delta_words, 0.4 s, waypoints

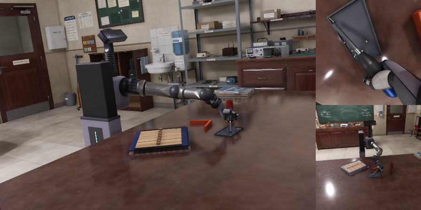R 374 462 1729, 95 15 -28, -8 96 27, 0, tips 13 41 102, 17 49 103, 4 36 103, -10 45 101. Base. Camera 526, -2 20 98, 99 11 0

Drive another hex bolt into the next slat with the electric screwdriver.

R right 2 up 5 away 6 tipaway 0t499508497i500493498m500497499r500500500
